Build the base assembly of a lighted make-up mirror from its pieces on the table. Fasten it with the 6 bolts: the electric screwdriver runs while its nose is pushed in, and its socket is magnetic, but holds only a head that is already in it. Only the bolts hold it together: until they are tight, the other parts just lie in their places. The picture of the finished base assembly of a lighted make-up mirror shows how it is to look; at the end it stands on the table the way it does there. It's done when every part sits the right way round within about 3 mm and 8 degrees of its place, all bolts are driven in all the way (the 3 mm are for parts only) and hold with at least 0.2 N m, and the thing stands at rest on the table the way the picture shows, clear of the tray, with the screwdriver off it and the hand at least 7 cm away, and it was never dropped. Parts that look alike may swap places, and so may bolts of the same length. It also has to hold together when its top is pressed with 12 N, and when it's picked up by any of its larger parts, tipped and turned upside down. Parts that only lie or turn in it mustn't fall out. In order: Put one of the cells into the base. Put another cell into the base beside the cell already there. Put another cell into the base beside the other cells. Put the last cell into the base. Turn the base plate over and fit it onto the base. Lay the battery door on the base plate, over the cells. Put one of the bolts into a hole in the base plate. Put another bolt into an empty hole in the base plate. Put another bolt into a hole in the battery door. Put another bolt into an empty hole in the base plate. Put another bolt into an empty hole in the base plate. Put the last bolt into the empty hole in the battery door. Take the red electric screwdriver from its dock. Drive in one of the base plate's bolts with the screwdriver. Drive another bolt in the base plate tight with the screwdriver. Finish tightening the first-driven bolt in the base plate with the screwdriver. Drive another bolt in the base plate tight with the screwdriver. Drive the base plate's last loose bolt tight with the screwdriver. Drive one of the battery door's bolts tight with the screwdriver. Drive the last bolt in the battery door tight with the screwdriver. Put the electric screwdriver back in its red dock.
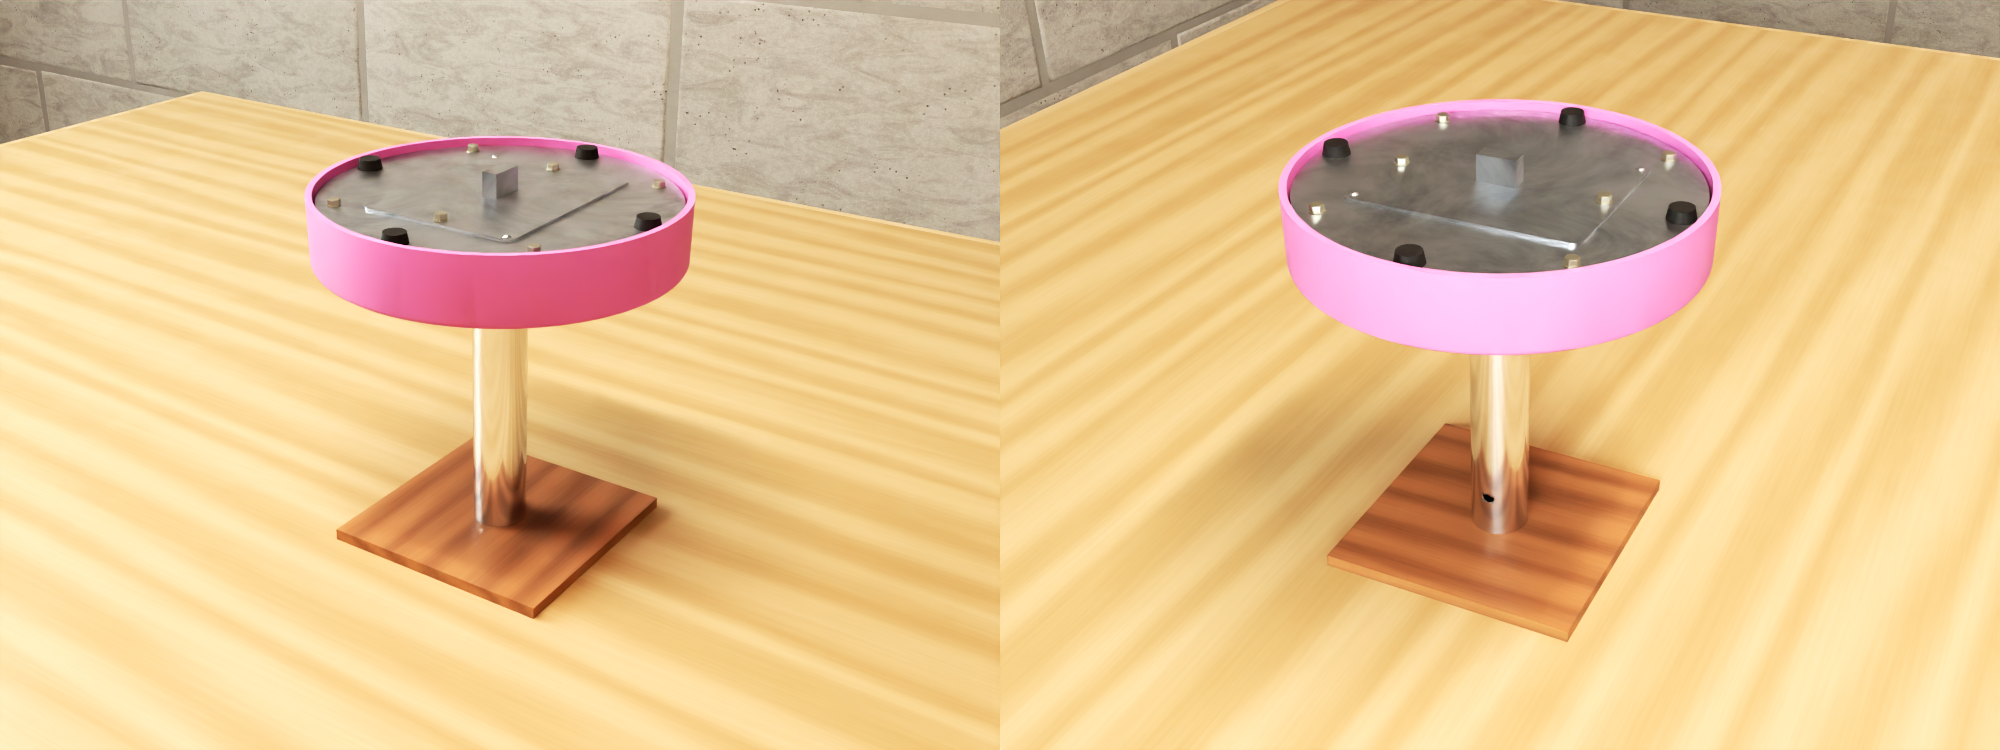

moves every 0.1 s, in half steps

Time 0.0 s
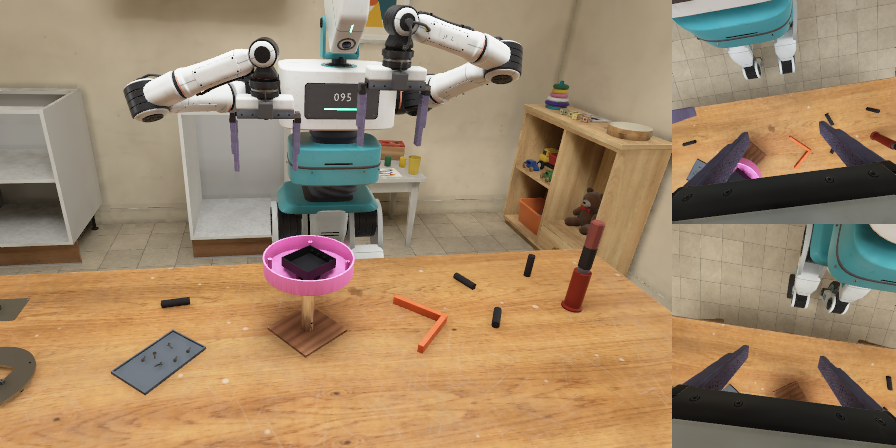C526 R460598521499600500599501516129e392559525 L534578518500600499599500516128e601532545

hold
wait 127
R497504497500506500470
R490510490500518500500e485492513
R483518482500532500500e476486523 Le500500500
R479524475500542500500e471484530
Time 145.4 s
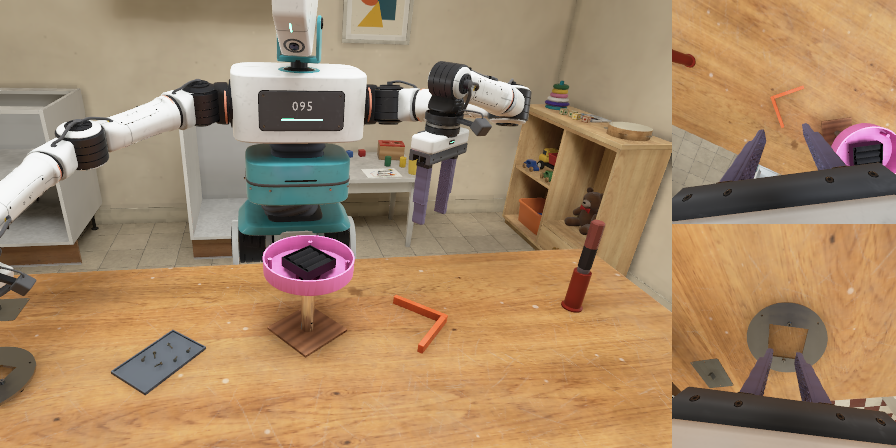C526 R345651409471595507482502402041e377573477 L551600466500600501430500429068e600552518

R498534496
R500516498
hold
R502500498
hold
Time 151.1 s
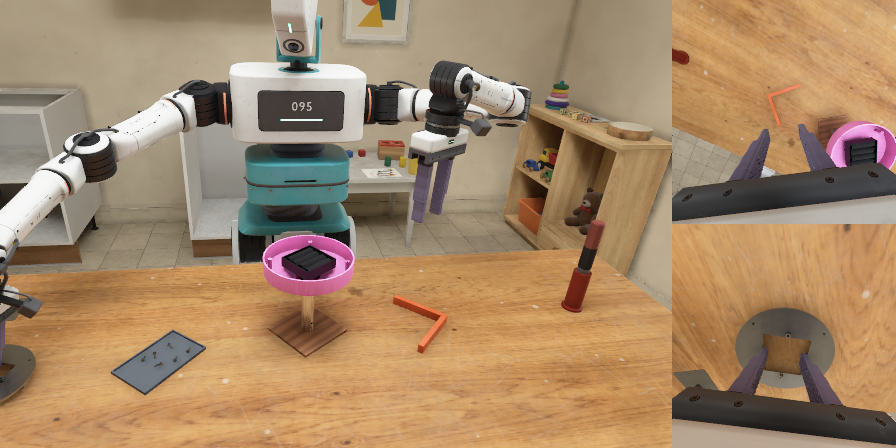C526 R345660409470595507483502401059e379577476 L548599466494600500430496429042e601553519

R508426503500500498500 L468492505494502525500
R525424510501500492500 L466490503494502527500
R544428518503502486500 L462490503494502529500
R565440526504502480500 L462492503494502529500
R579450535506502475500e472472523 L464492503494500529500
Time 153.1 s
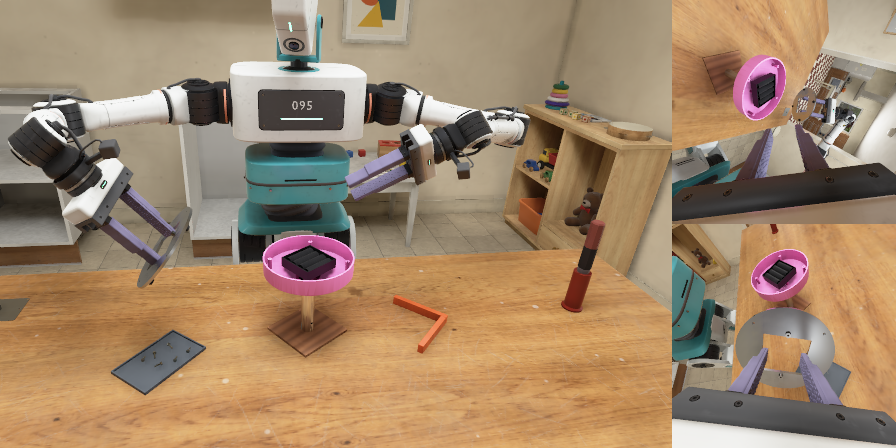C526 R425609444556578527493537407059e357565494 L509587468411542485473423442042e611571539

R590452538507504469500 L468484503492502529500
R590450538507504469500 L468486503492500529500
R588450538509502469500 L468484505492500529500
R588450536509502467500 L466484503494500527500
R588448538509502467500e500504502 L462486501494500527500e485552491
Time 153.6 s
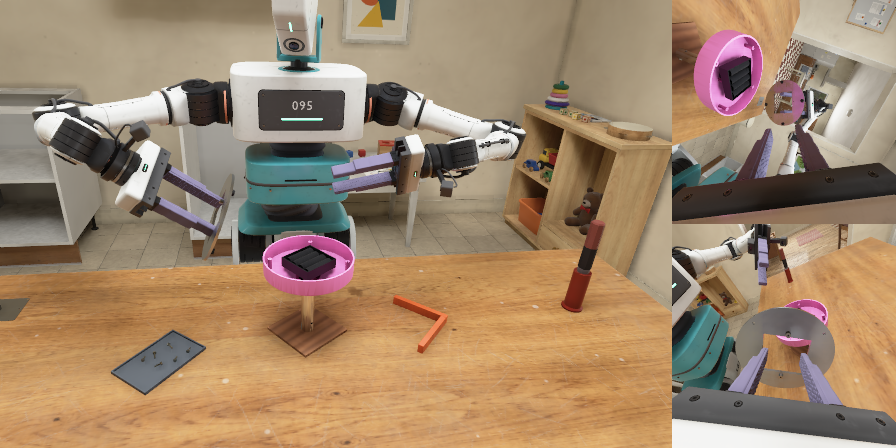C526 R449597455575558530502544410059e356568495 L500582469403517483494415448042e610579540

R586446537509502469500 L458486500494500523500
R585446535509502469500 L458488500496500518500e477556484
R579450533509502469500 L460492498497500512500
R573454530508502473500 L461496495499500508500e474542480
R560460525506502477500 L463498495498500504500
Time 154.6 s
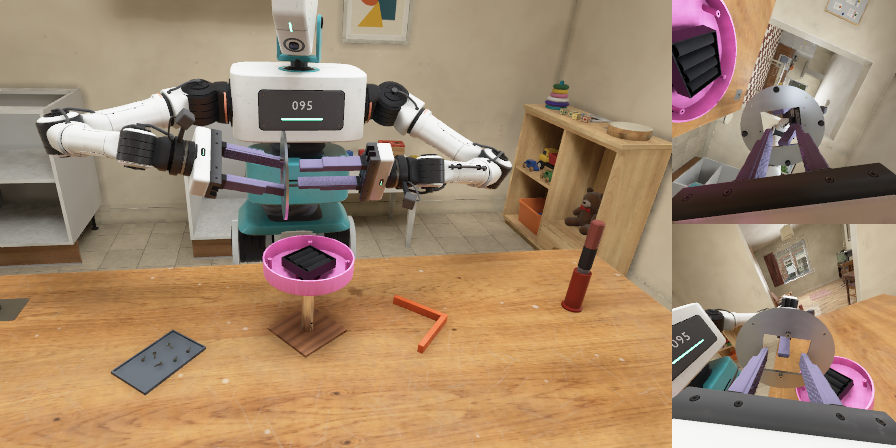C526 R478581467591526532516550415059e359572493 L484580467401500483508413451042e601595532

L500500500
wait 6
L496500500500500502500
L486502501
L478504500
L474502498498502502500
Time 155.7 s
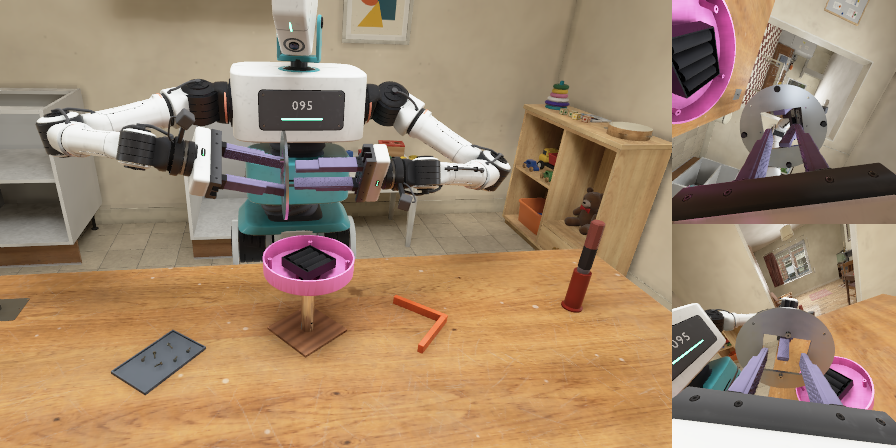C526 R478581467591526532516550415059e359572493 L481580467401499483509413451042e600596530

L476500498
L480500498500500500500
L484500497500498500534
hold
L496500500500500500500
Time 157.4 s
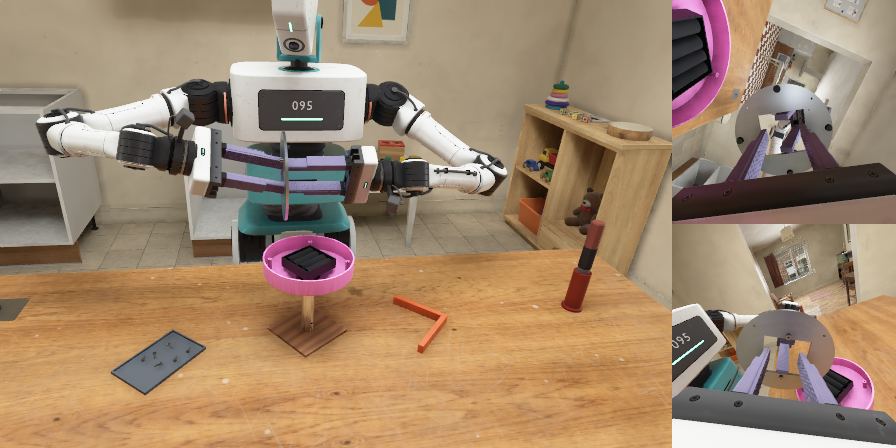C526 R478580467591525532516550415048e359572493 L476581467401499484509413451058e597597527

R500500502500500500490
R500504502500500502497
hold
hold
hold
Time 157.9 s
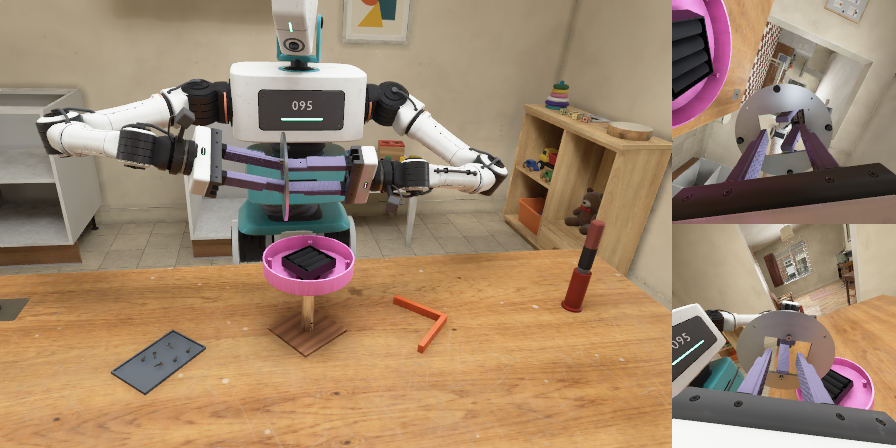C526 R478581467591526532516550415045e359572493 L476581467401499484509413451058e597597527

hold
hold
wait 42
R490500499 L508500499502500496500
R476500496 L520506498503500488500
R457502494 L522512496504500478500
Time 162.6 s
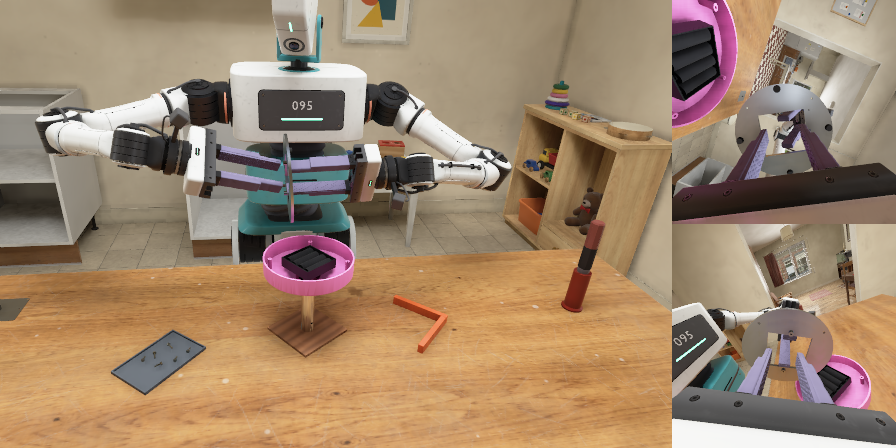C526 R474581467591526532516550415045e358572494 L479582466402506484503414450058e599594527

R443506493 L513518493507500469500e518432480
R433510496 L507520489509500467500
R427516496 L505520488507500465500
R426524499 L505518488507500465500
R430526500 L507518487507498465500e489440467
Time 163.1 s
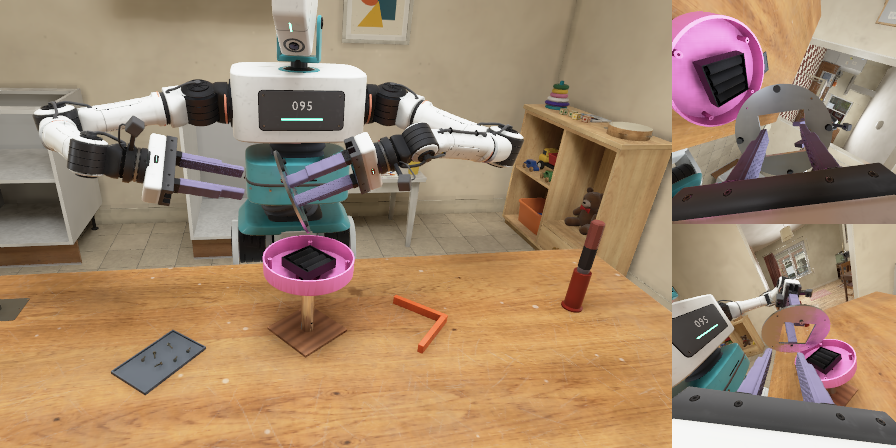C526 R455585465591526532516550415045e351571504 L481589463410540486474422443058e600576519

R444522499 L507520487507498467500
R460518500 L509518487507498467500
R478510500 L509518487507498465500
R492504501 L509516489507498465500e471446464
Re500498498 L509516489507498465500
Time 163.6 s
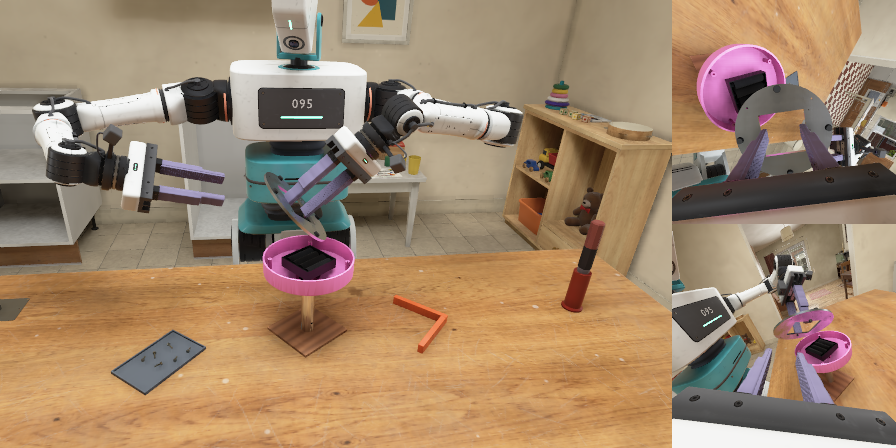C526 R448588465591526532516550415045e349569508 L483594460429570489451440437058e594562509

L509516489507498467500e461452467
L511518489507498465500
L511508487505498465500
L511514491507498465500
L513514489507498465500
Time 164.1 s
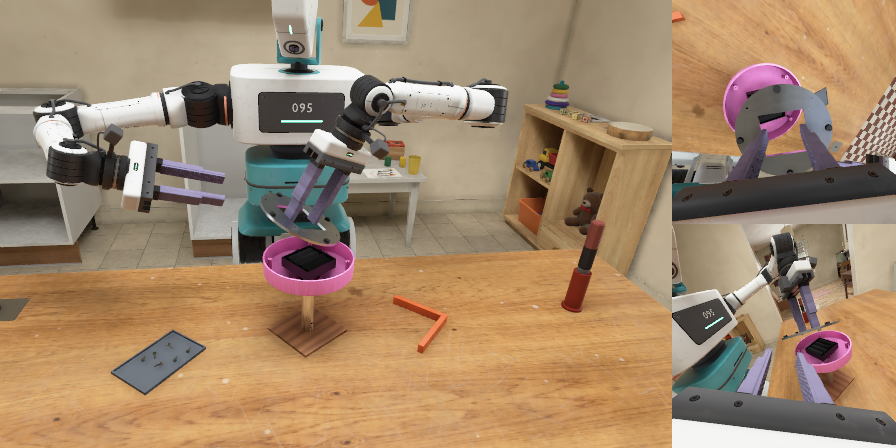C526 R448589465591526532516550415045e349570508 L486600457458590494435465432058e580549499

L513516489507498465500
L511514489505498465500
L511518491505498465500e438468477
L513522491505498465500
L511528491505498469500
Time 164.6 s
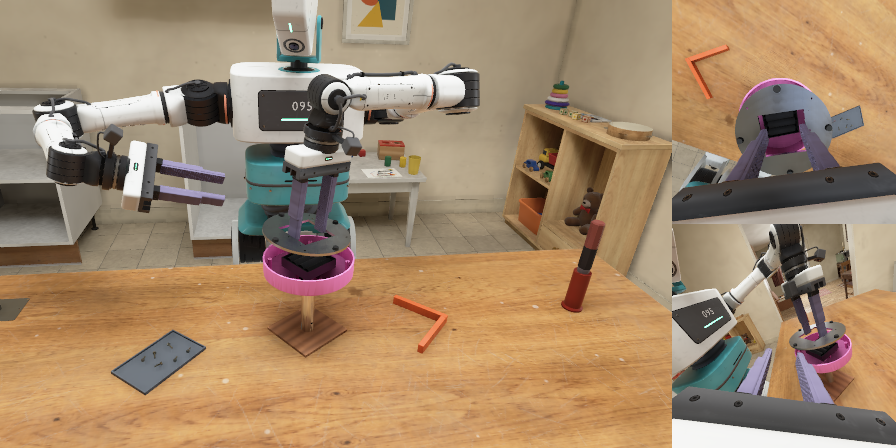C526 R448589465591526532516550415045e349570508 L490607454490600499430493429058e563541492

L509534491504498476500
L506536495501498486500
L502534500
L500522500
L500506500500500500500
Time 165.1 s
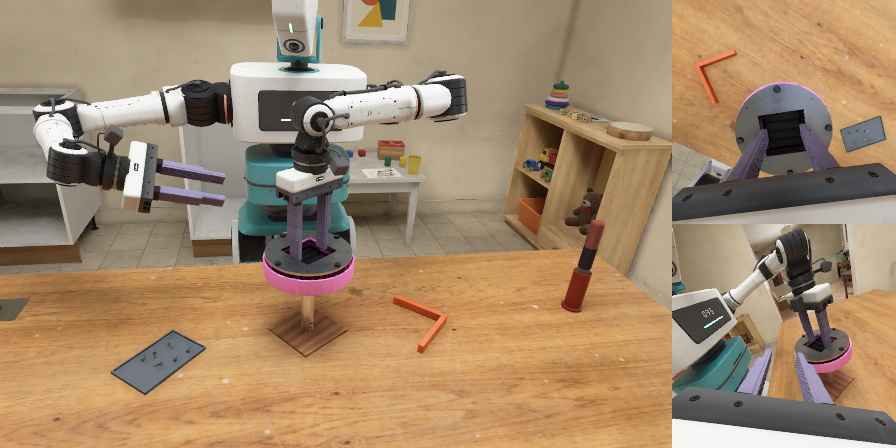C526 R448589465591526532516550415045e349570508 L491616453499600501430500429058e556544489

hold
hold
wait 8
L500498500
L500502500
L502504502
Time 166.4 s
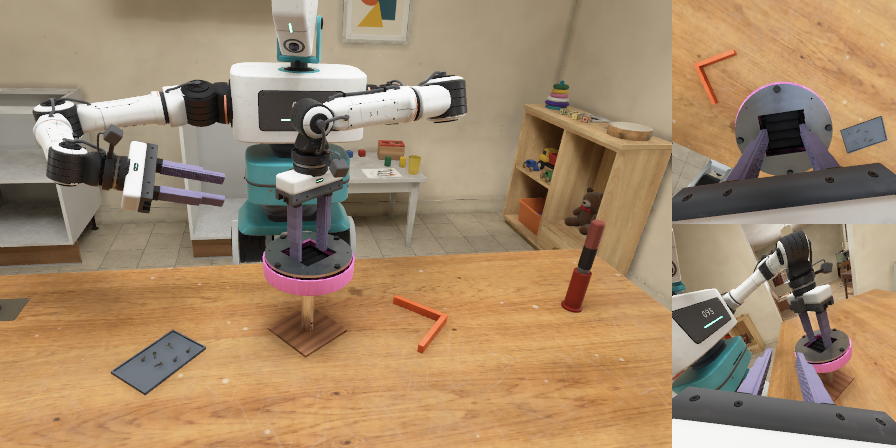C526 R448589465591526532516550415045e349570508 L490616453500600501430500429058e556545489

L500504502
L500502500
L500502500
L500502500e500494502
L500504502
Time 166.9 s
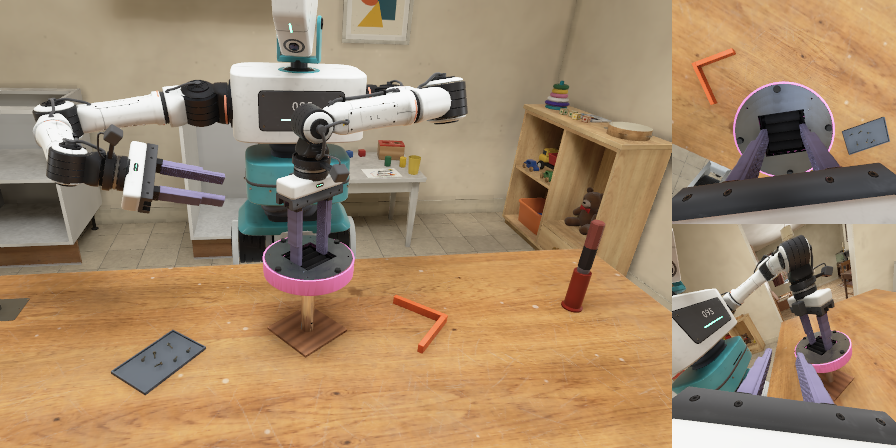C526 R448589465591526532516550415045e349570508 L491618453500600501430500429058e556545489

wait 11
L500500500500500500490
L500500500500500500490
L500500500500500500490
hold
hold
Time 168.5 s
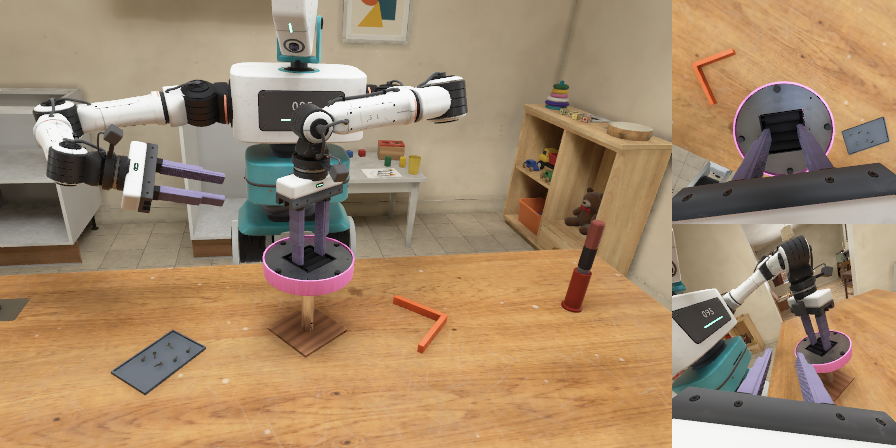C526 R448589465591526532516550415045e349570508 L491618453500600500430500429048e556545489

L500500500500500500504
L500500500
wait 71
R498502498500500500490 L500498500
R482510496496500504500 L500482500
R461520489493498511500 L504464502
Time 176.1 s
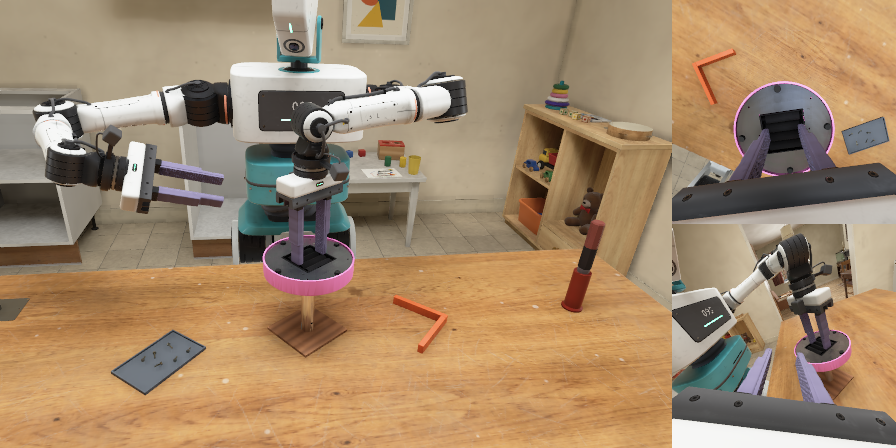C526 R446590465591527532515550415045e348570508 L491617453500600500430500429052e556544489

R438532481489498517500 L527452506
R419542475486498521500 L549450512
R409546474484496525500 L572464516e563480529
R407546474484496525500 L588478518
R407548472484496525500 L594484520
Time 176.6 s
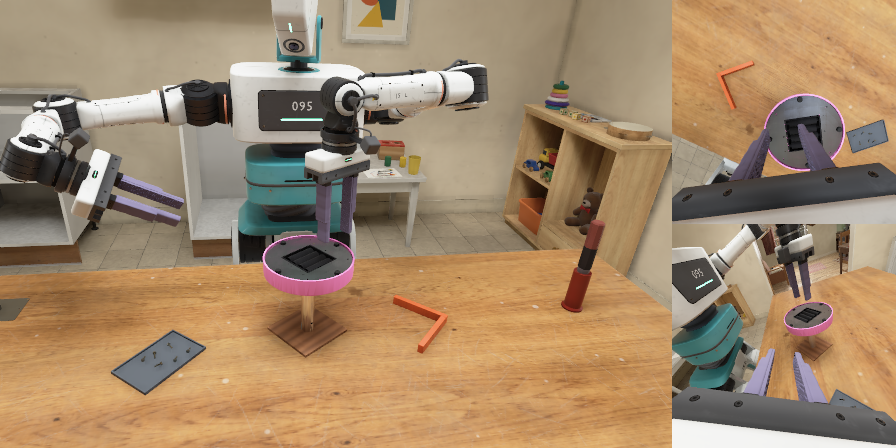C526 R424601459583548529509541409035e347568510 L506607456499600500430499429052e570539496

R405548470484494527500 L594484520e574498544
R403548472482494528500 L592484522
R403548474482494528500 L594486524
R402550480484494527500 L594488524e563504555
R402550484484494527500 L592488522
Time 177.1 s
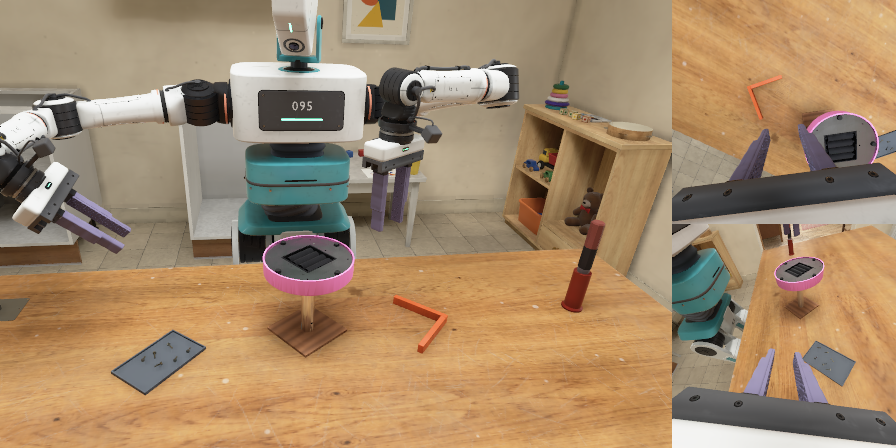C526 R398614451567570524505528404035e347568510 L532603462499600500430499429052e590540510

R399548491485494529500 L586488521
R397546497487494529500 L578488517
R398546501487492529500 L559490513
R398548507487492529500 L539494507e516498525
R399548513486492527500 L520498504
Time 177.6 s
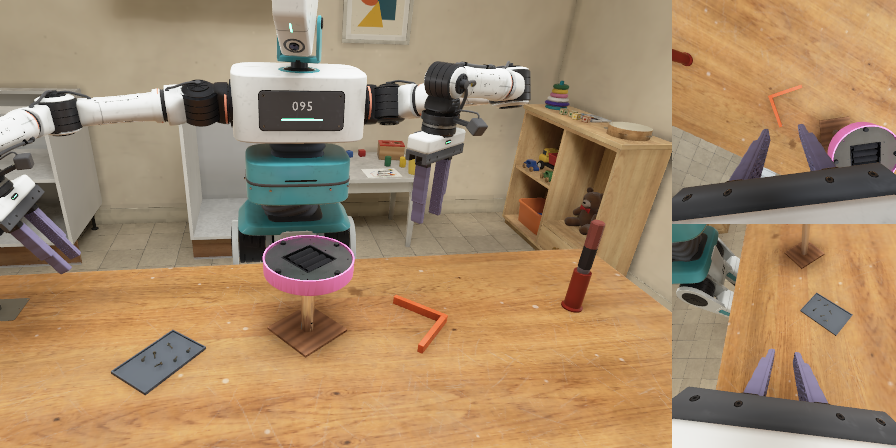C526 R370627451545588517505516401035e346567515 L550600466499600500430499429052e600542521

R399546517486492527500
R401544519487492529500 L500500500
R403542521489494529500
R402542523488492527500
R402542523488492527500
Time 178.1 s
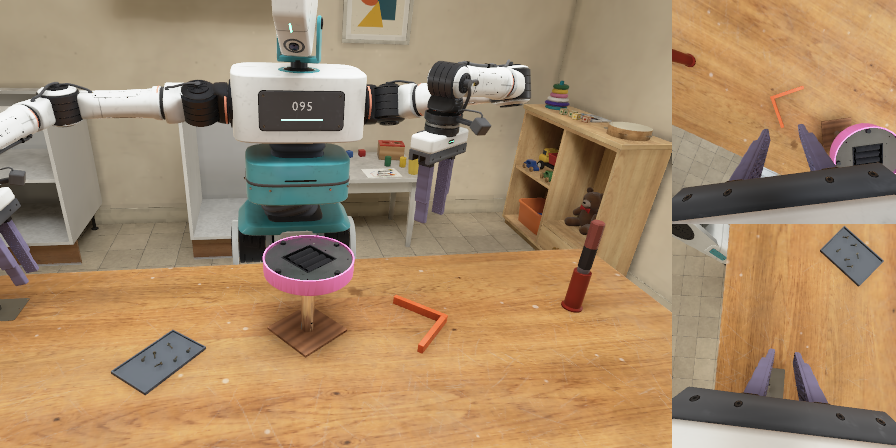C526 R343639456520598508510506401035e343564524 L551600466500600500430500429052e600542522

R402540523488492527500
R408542522490492527500
R429546516494496521500
R455550510495498514500
R476548504
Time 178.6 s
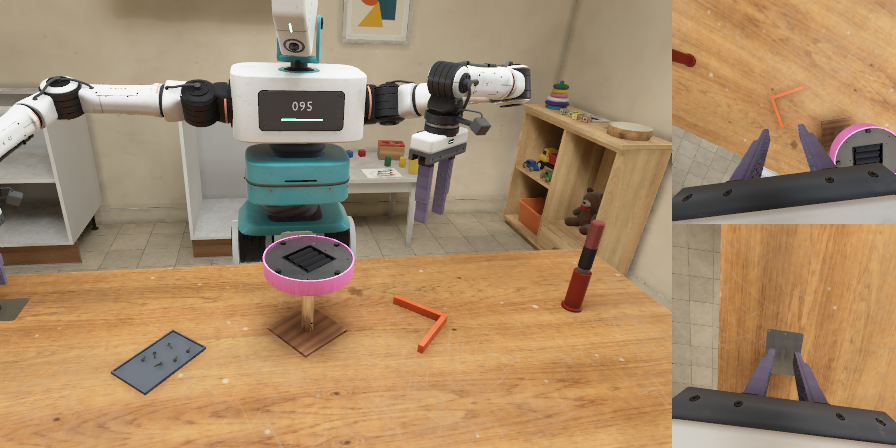C526 R321652461500600501515501401035e342561530 L551600466500600500430500429052e600542522

R492538503
R500522502
R500506500
hold
hold
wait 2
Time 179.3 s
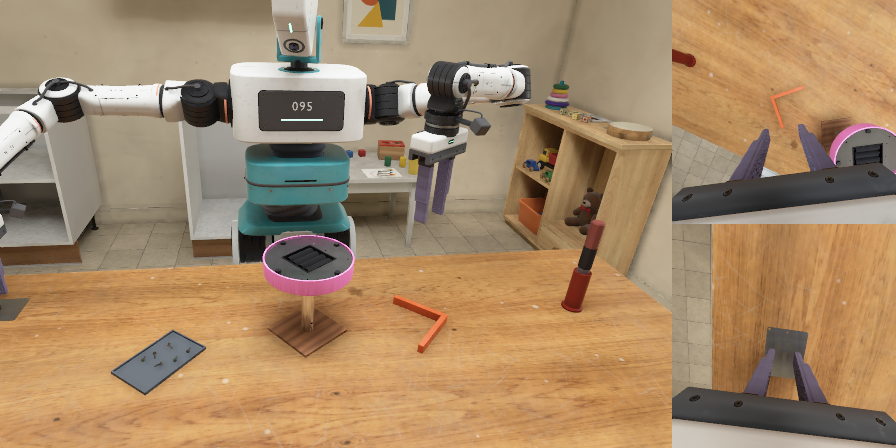C526 R320657461499600501515501401035e342562528 L551600466500600500430500429052e600542522

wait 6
R498502500
R494512499500498500500
R490524495
R492528497
R496526500
